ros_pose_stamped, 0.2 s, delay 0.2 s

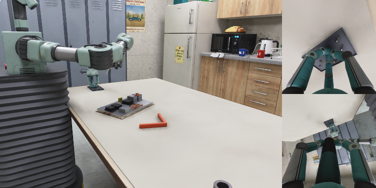R 487 -107 247, 2 82 -57, -64 45 63, 27, tips 0 -22 146, 19 12 146, -17 11 146. L 478 283 17, 1 0 -100, 14 99 0, 0, tips 0 5 146, 5 -1 145, -5 -4 146. Base. Camera -10 -1335 421, 48 83 -27, 87 -50 1
right_pose: {position: {x: 0.4871, y: -0.1074, z: 0.2469}, orientation: {x: -0.296, y: 0.835, z: 0.434, w: 0.164}}
right_gripper: {position: 0.0269}
right_thumb: {thumb_x: 0.0000, thumb_y: -0.0219, thumb_z: 0.1459}
right_index: {index_x: 0.0191, index_y: 0.0118, index_z: 0.1458}
right_middle: {middle_x: -0.0170, middle_y: 0.0105, middle_z: 0.1460}
left_pose: {position: {x: 0.4779, y: 0.2834, z: 0.0171}, orientation: {x: 0.072, y: 0.997, z: 0.002, w: 0.004}}
left_gripper: {position: 0.0000}
left_thumb: {thumb_x: 0.0000, thumb_y: 0.0046, thumb_z: 0.1457}
left_index: {index_x: 0.0047, index_y: -0.0012, index_z: 0.1453}
left_middle: {middle_x: -0.0052, middle_y: -0.0037, middle_z: 0.1461}
base: {forward: 0.0000, left: 0.0000, turn_left: 0.000}

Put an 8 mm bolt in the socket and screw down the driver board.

right_pose: {position: {x: 0.4868, y: -0.1073, z: 0.2478}, orientation: {x: -0.296, y: 0.835, z: 0.434, w: 0.164}}
right_gripper: {position: 0.0122}
right_thumb: {thumb_x: 0.0000, thumb_y: 0.0081, thumb_z: 0.1277}
right_index: {index_x: -0.0180, index_y: -0.0110, index_z: 0.1129}
right_middle: {middle_x: 0.0161, middle_y: -0.0084, middle_z: 0.1209}
left_pose: {position: {x: 0.4762, y: 0.2837, z: 0.0299}, orientation: {x: 0.072, y: 0.997, z: 0.002, w: 0.002}}
left_gripper: {position: 0.0469}
left_thumb: {thumb_x: 0.0000, thumb_y: -0.0248, thumb_z: 0.1231}
left_index: {index_x: -0.0298, index_y: 0.0176, index_z: 0.1098}
left_middle: {middle_x: 0.0305, middle_y: 0.0173, middle_z: 0.1094}
base: {forward: 0.0000, left: 0.0002, turn_left: 0.000}
